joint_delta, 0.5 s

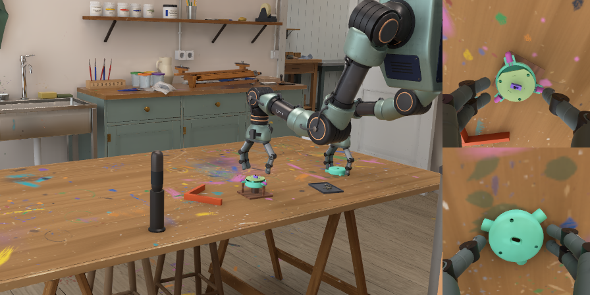R joints 35 0 48 0 -82 2, 590 -235 17, 1 0 -100, 100 -4 1, 81, tips 0 -50 146, 12 48 147, -12 48 146. L joints 21 -2 83 -3 -104 18, 530 227 94, 1 1 -100, -95 -30 -1, 69, tips 0 44 145, 12 -42 146, -12 -42 147. Torso joints 781. Base. Camera -902 1394 553, 80 -57 -21, -57 -82 3

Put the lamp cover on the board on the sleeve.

R499500498500503500485t500510500i500493500m500493500 L500500499500500500499i500499500
